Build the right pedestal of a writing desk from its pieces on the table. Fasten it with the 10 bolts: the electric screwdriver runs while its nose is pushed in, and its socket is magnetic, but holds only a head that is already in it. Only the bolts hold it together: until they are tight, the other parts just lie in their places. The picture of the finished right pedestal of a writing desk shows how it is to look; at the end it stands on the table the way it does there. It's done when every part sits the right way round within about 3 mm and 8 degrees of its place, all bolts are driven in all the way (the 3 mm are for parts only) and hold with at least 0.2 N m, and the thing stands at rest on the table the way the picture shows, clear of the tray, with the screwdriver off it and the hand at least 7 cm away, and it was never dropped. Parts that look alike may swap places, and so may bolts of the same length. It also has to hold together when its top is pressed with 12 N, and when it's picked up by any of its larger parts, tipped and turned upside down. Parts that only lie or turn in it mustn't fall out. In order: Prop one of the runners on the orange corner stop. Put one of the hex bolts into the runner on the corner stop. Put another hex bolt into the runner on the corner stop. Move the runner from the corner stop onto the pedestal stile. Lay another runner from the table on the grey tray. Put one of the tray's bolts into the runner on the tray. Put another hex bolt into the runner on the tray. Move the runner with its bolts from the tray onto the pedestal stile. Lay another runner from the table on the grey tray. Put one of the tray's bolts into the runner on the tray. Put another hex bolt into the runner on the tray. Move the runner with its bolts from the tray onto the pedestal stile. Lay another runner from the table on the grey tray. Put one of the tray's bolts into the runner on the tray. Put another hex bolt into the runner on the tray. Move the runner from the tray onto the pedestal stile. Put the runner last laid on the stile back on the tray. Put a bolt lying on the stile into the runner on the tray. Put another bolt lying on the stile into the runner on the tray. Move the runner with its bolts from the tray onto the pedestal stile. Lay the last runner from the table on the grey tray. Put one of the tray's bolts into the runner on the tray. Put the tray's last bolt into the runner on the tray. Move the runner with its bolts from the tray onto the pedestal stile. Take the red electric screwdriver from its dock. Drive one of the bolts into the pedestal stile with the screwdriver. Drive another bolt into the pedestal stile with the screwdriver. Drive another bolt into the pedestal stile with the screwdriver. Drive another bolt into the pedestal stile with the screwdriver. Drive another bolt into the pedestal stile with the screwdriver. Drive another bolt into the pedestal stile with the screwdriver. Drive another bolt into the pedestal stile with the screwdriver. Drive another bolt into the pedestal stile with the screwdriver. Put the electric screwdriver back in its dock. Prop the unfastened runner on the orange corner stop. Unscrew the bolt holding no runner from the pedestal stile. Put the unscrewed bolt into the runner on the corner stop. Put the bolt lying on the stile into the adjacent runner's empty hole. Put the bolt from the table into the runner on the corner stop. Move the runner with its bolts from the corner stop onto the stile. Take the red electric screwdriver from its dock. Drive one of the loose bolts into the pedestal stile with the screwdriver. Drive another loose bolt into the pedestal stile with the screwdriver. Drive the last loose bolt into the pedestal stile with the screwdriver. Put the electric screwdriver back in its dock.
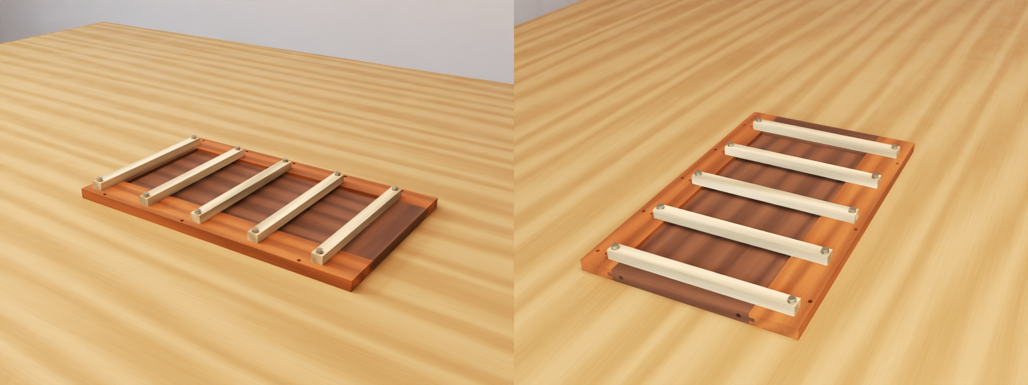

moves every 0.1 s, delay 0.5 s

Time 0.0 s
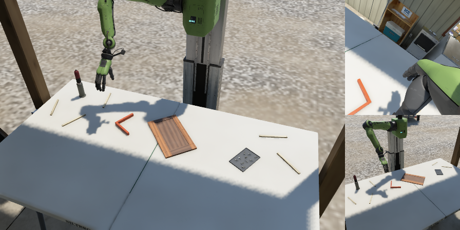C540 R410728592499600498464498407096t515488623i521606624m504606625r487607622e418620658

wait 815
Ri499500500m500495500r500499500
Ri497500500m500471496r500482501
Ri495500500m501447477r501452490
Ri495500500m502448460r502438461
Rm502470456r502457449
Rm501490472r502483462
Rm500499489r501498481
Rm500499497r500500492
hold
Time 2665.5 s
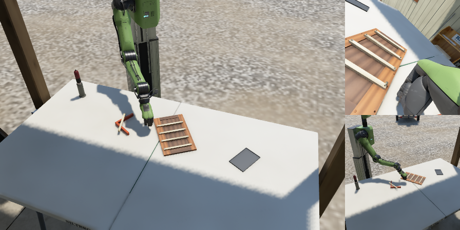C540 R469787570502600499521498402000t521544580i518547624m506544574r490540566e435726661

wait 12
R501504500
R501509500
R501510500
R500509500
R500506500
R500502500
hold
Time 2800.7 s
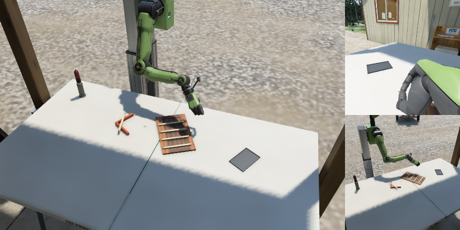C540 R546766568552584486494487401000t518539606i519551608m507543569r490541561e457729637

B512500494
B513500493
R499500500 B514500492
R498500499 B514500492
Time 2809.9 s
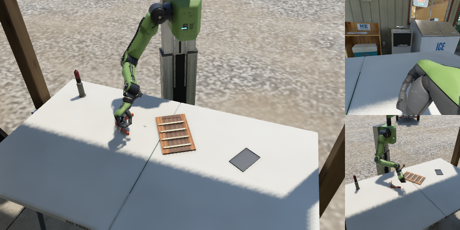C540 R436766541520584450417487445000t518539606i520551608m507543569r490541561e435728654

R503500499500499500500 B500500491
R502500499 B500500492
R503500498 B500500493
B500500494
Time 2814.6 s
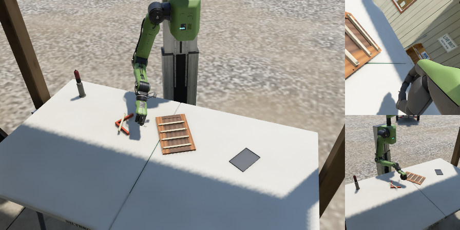C540 R456779560470589466524473407000t519539607i520551608m507543568r490541561e451739672

R516507509500487513500
R516506509500487513500
R516506509500487513500
R517507509500488513500
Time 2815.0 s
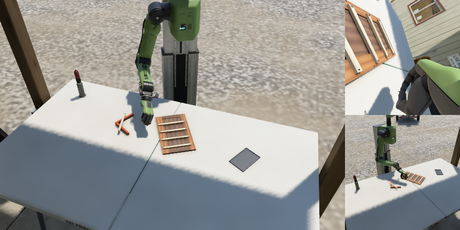C540 R463781564461583460547481414000t519539607i520551608m507543568r490541561e457741675

R517507509500488513500
R517506509500488513500
R516506509500488513500
R515506508500489512500
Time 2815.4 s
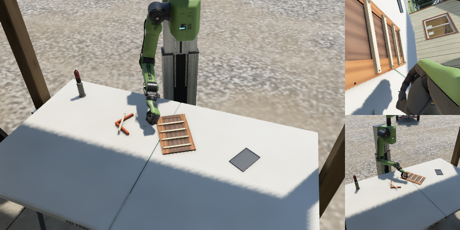C540 R469784567454574451566492425000t519539607i520551608m507543568r490541561e464743680

R513505506500491510500
R510503505500493507500
R506502503500496504500
R502501501500498502500
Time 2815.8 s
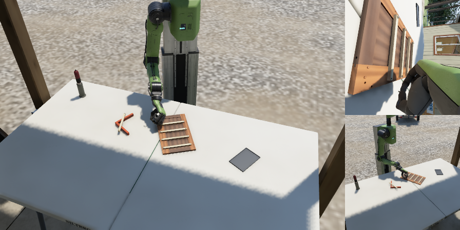C540 R476786571450564442579506439000t518539607i520551608m507543568r490541561e471743684

hold
hold
hold
hold
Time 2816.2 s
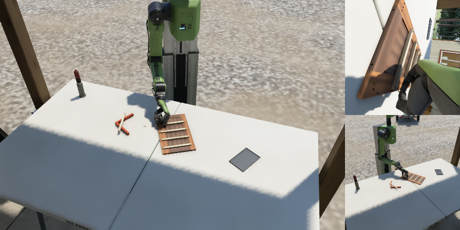C540 R481788573449557436584517449000t518539607i520551608m507543568r490541561e475744686

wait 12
Rt500503499
hold
hold
hold
hold
hold
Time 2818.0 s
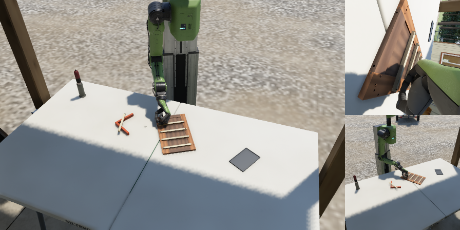C540 R481788573449557435584518450000t518539607i520551608m507543568r490541561e475744686

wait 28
R501501500
R501502500
R501502499
R500502499
hold
R500501500
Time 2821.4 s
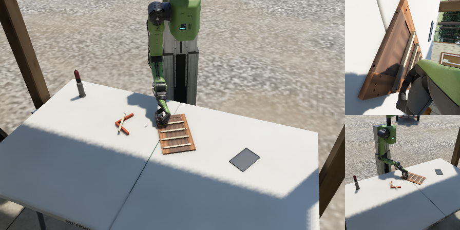C540 R481788573449557435585518450000t518539607i520551608m507543568r490541561e475744686

hold
hold
hold
hold
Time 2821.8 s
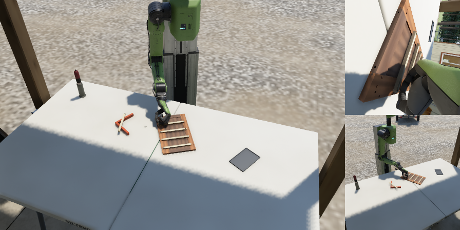C540 R482789573449557435585518450000t518539607i520551608m507543568r490541561e475744686

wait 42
Rt500503498
hold
hold
hold
hold
hold
hold
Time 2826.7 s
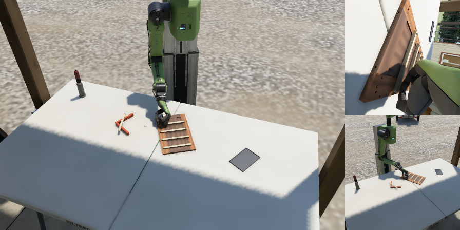C540 R482789573449557435585518450000t518539607i520551608m507543568r490541561e475744686

R500501499
R500501499500499501500
hold
R501500500500500500500
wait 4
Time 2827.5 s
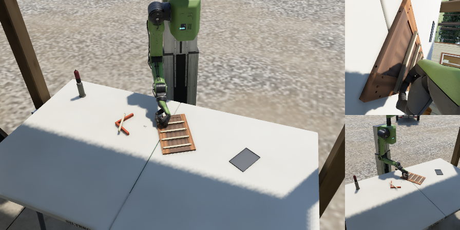C540 R482790573449557435585519450000t518539607i520551608m507543568r490541561e475744686

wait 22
R500500500499500500500
R500501500498500500500
R500501501496499500500
R500500501495499500500
R500500501495499500500
R500500501494499500500
R500500501494499500500
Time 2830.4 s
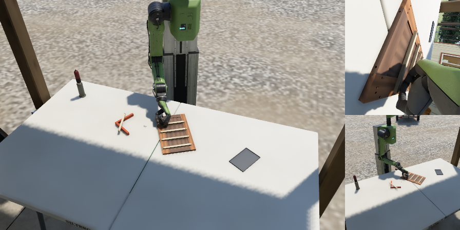C540 R482790573449556434585518450000t518539607i520551608m507543568r490541561e476744686

R500501501494499500500
R500501501494499500500
R500500501494499500500
R500500501494499500500
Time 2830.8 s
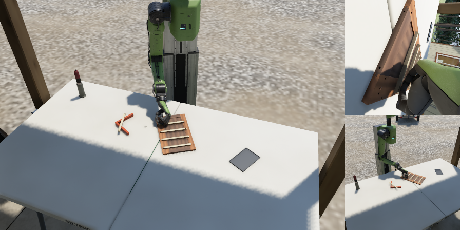C540 R482789573450550429585514450000t518539607i520551608m507543568r490541561e475743688

R500500501494499500500
R500501501494499500500
R500501501494499500500
R500501501495499500500
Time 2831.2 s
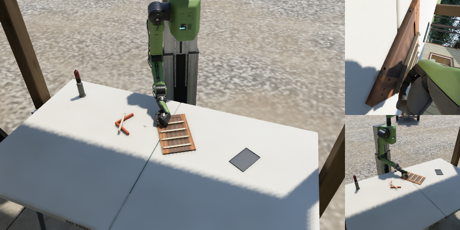C540 R482789573451544425586510450000t518539607i520551608m507543568r490541561e475743690

hold
hold
R500500500500500500500
hold
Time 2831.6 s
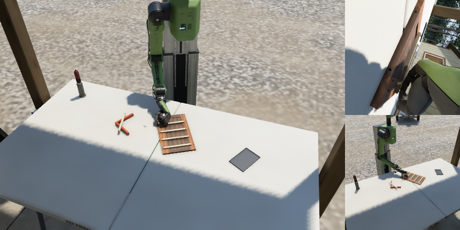C540 R482789573451536420586505450000t518539607i520551608m507543568r490541561e475743691

hold
hold
hold
hold
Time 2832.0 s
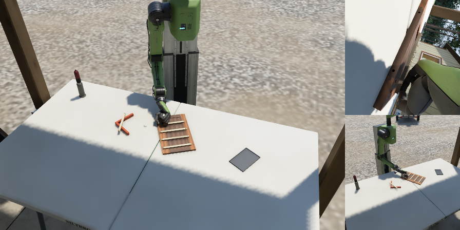C540 R482789573452534420586504450000t518539607i520551608m507543568r490541561e475743691

hold
hold
hold
hold
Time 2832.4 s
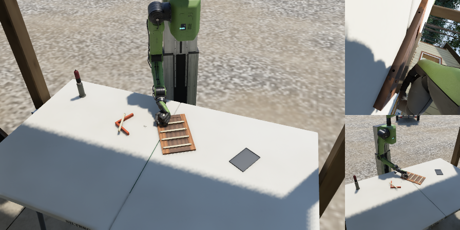C540 R482789573452534420586504450000t518539607i520551608m507543568r490541561e475743691

hold
hold
hold
hold
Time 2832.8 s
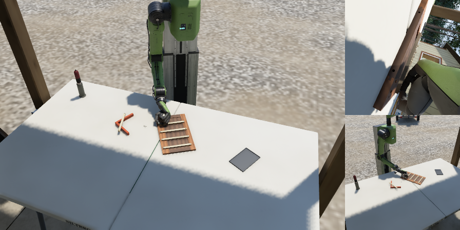C540 R482789573452534420586504450000t518539607i520551608m507543568r490541561e475743691

hold
hold
hold
hold
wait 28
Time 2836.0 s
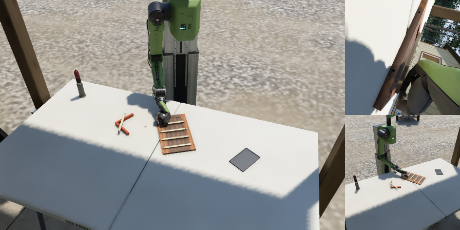C540 R482789573452534420586504450000t518539607i520551608m507543568r490541561e475743691

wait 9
R500500500
hold
hold
Rt500501499i500499499
Rt499500500i500499500
Rt500498500i500502500
Rt500497500i500503500
Ri500504500
Rt501500500
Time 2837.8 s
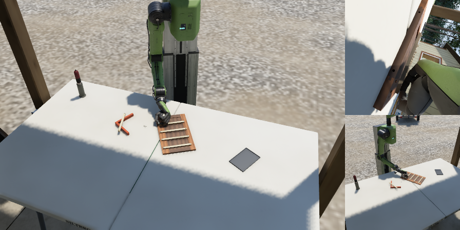C540 R482789573452534420586504450000t518539607i520551608m507543568r490541561e475743691

Rt500501500
hold
hold
hold
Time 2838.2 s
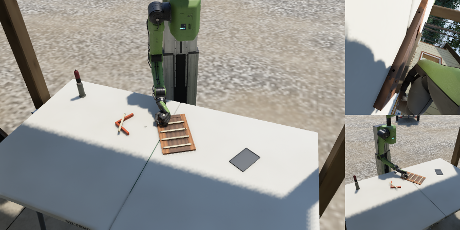C540 R482789573452534420586504450000t518537607i520553608m507543568r490541561e475743691

hold
hold
R501500501
hold
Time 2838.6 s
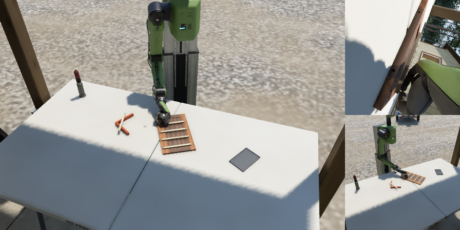C540 R482789573452534420586504450000t518537607i520555608m507543568r490541561e475743691

R500500501t500498500i499502501
R500500501
R500499501i499502500
Ri500501500
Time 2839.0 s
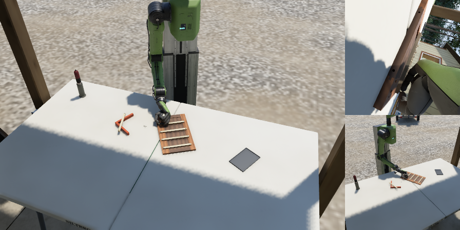C540 R482789573452534420586504450000t518537607i520555608m507543568r490541561e475743691

R500500500i500502499m500500502r500500502
Rm500500504r500499503
Rt500498500i500503499m500500504r500499504
R500499500m500500503
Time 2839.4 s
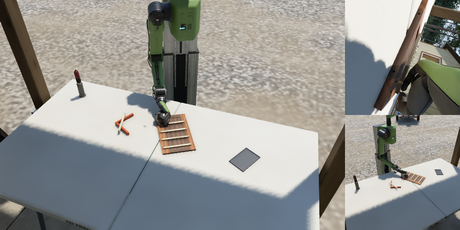C540 R482789574452534420586504450000t518535607i519557609m507543568r490541561e475743692

R500497500i499501500r500500502
R500495501m499500501
R500493501
R500494500
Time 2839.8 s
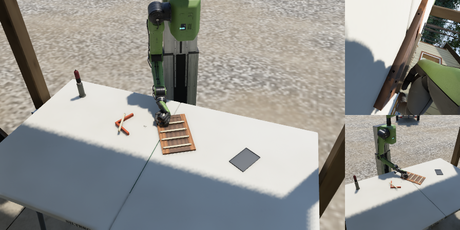C540 R482789574452534420586504450002t518535607i519559608m507543572r490540564e475743692

R500495499
R500498500
hold
hold
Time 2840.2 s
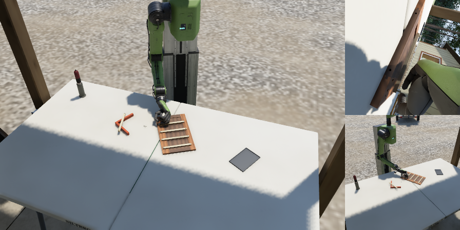C540 R482787574452534420586504450004t518533607i518561608m506543573r490540566e475743693

hold
hold
hold
hold
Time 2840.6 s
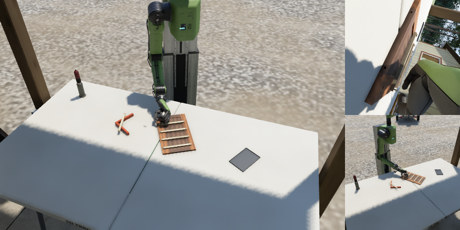C540 R482786574452534420586504450004t518533607i518561608m506543574r490540566e475742693

hold
hold
hold
hold
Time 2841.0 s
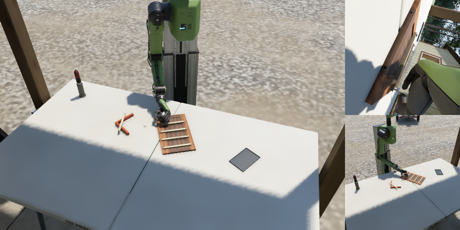C540 R482786574452534420586504450004t518533607i518561608m506543574r490540566e475742693

hold
hold
hold
hold
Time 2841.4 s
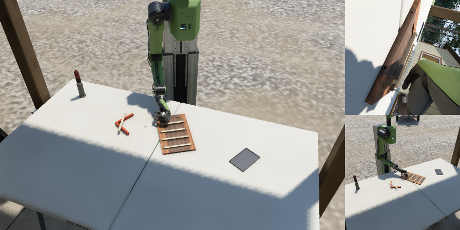C540 R482786574452534420586504450004t518533607i518561608m506543574r490540566e475742693

hold
hold
hold
hold
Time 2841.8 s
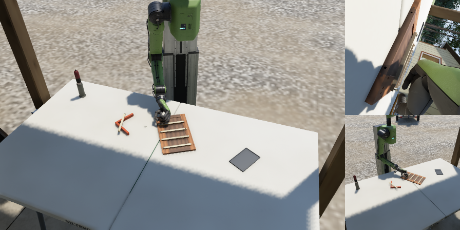C540 R482786574452534419586504450004t518533607i518561608m506543574r490540566e475742693

hold
hold
hold
hold
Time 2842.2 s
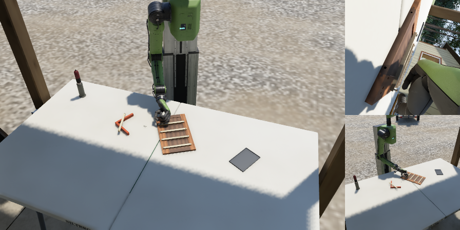C540 R482786574452534419586504450004t518533607i518561608m506543574r490540566e475742693

hold
hold
hold
hold
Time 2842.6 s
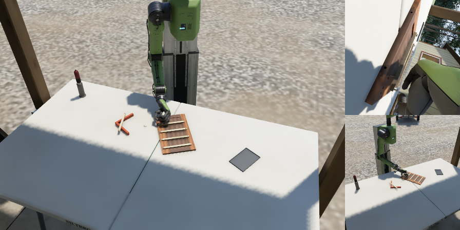C540 R482786574452534420586504450004t518533607i518561608m506543574r490540566e475742693

hold
hold
hold
hold
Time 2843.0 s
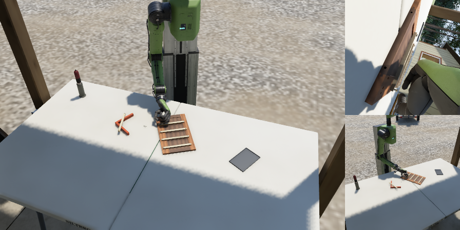C540 R482786574452534420586504450004t518533607i518561608m506543574r490540566e475742693

hold
hold
hold
hold
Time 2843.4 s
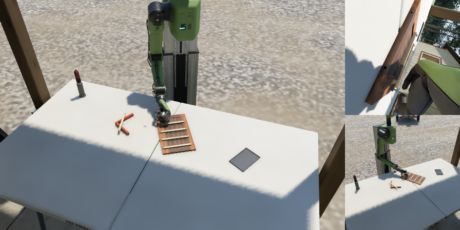C540 R482786574452534420586504450004t518533607i518561608m506543574r490540566e475742693

hold
hold
hold
hold
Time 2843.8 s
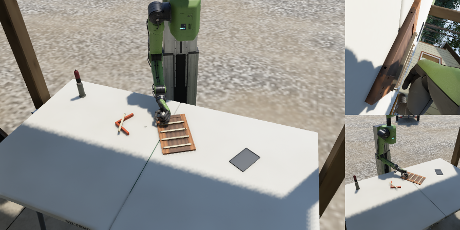C540 R482786574452534420586504450004t518533607i518561608m506543574r490540566e475742693

hold
hold
hold
hold
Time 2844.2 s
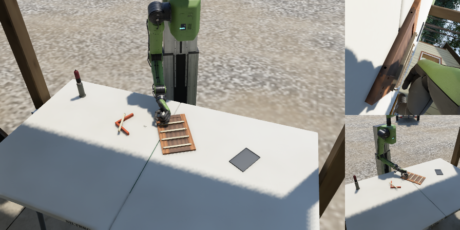C540 R482786574452534420586504450004t518533607i518561608m506543574r490540566e475742693

hold
hold
hold
hold
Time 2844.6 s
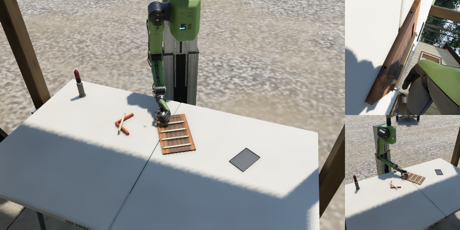C540 R482786574452534419586504450004t518533607i518561608m506543574r490540566e475742693

hold
hold
hold
hold
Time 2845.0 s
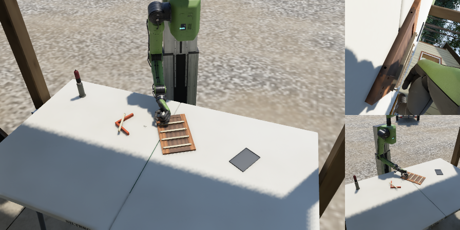C540 R482786574452534420586504450004t518533607i518561608m506543574r490540566e475742693

hold
hold
hold
hold
